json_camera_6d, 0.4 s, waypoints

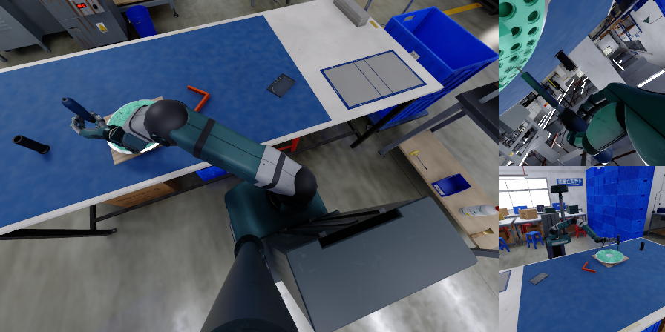R -632 -194 647, -55 -81 21, -83 51 -23, 24, tips 16 29 123, 21 68 125, 5 69 124. Base. Camera 697, 0 -36 -93
{"arm": {"position": [-0.632, -0.194, 0.647], "rotation": [-0.077, 0.301, 0.951, -0.831, 0.507, -0.228], "gripper": 0.024, "thumb": [0.016, 0.029, 0.123], "index": [0.021, 0.068, 0.125], "middle": [0.005, 0.069, 0.124]}, "base": [0.000, 0.000, 0.000]}

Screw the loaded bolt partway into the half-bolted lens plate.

{"arm": {"position": [-0.629, -0.196, 0.646], "rotation": [-0.076, 0.301, 0.951, -0.832, 0.507, -0.227], "gripper": 0.009, "thumb": [0.018, 0.053, 0.114], "index": [0.020, 0.050, 0.120], "middle": [0.005, 0.061, 0.121]}, "base": [0.000, 0.000, 0.000]}
